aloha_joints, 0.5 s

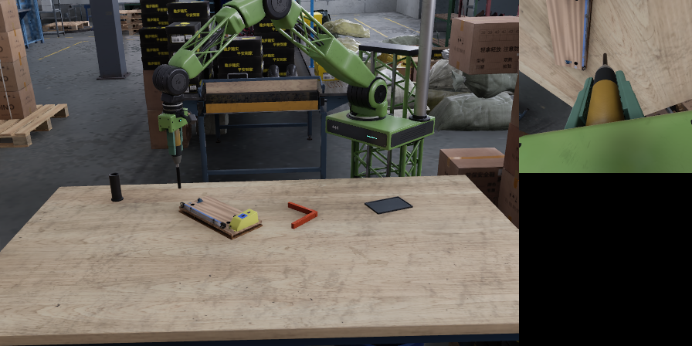R joints -1 49 73 -1 57 63, 1029 7 282, 1 -3 -100, 87 49 0, 34. Torso joints 698. Base. Camera 1846 1460 845, -58 -73 -37, -77 64 -3
[-0.012, 0.861, 1.277, -0.024, 0.987, 1.092, 0.32, 0.698, 0.000, 0.000, 0.000]

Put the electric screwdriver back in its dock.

[-0.012, 0.858, 1.280, -0.022, 0.987, 1.091, 0.23, 0.698, 0.083, -0.069, -0.248]
